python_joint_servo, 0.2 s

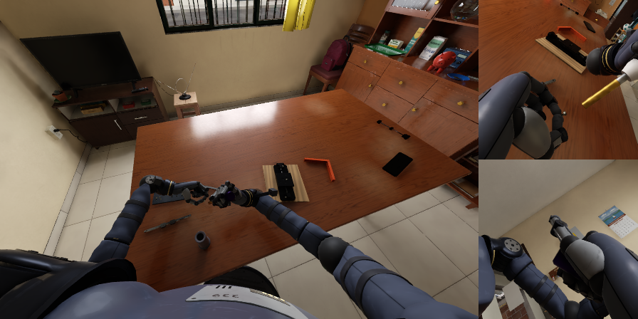R joints 30 5 -66 62 -15 89 132, 300 104 246, -90 29 33, 44 61 65, 0, tips 66 97 77, 21 34 77, 5 30 67, -11 28 61, -27 38 70. L joints -2 27 3 87 93 -83 -18, 388 200 77, -45 -75 -48, -86 50 2, 0, tips 18 -41 105, 19 -53 107, 7 -45 62, -10 -43 56, -22 -42 51. Torso joints 749. Base. Head 9 50. Camera 126 13 695, 63 10 -77, 16 -99 0
right.servo_j([0.525, 0.083, -1.148, 1.085, -0.270, 1.554, 2.305])
right.gripper.move(0.000)
right.move_thumb(0.066, 0.097, 0.077)
right.move_index(0.021, 0.034, 0.077)
right.move_middle(0.005, 0.030, 0.067)
right.move_ring(-0.011, 0.028, 0.061)
right.move_little(-0.027, 0.038, 0.070)
left.servo_j([-0.030, 0.469, 0.051, 1.520, 1.632, -1.454, -0.307])
left.gripper.move(0.000)
left.move_thumb(0.018, -0.041, 0.105)
left.move_index(0.019, -0.053, 0.107)
left.move_middle(0.007, -0.045, 0.062)
left.move_ring(-0.010, -0.043, 0.056)
left.move_little(-0.022, -0.042, 0.051)
torso.move(0.749)
base.move(0.000, 0.000, 0.000)
head.move(0.163, 0.873)

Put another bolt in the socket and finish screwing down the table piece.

right.servo_j([0.525, 0.082, -1.149, 1.079, -0.274, 1.558, 2.297])
right.move_thumb(0.064, 0.095, 0.080)
right.move_index(0.022, 0.035, 0.071)
right.move_middle(0.005, 0.032, 0.061)
right.move_ring(-0.012, 0.030, 0.057)
right.move_little(-0.027, 0.038, 0.068)
left.servo_j([-0.075, 0.433, 0.068, 1.549, 1.644, -1.418, -0.272])
left.move_thumb(0.019, -0.045, 0.103)
left.move_index(0.021, -0.048, 0.104)
left.move_middle(0.007, -0.045, 0.063)
left.move_little(-0.021, -0.041, 0.051)
head.move(0.161, 0.873)
